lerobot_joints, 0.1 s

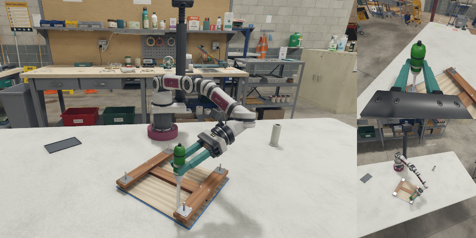R joints -22 74 33 -99 102 -106, 608 4 952, 31 -86 -41, -94 -34 0, 31. Camera 1093 -66 1278, -92 13 -36, 13 99 2
{"j1.pos": -21.8, "j2.pos": 74.2, "j3.pos": 32.7, "j4.pos": -98.6, "j5.pos": 102.2, "j6.pos": -105.7, "grip.pos": 39}

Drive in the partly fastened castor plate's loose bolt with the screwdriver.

{"j1.pos": -22.4, "j2.pos": 69.8, "j3.pos": 37.1, "j4.pos": -98.5, "j5.pos": 100.6, "j6.pos": -105.2, "grip.pos": 0}
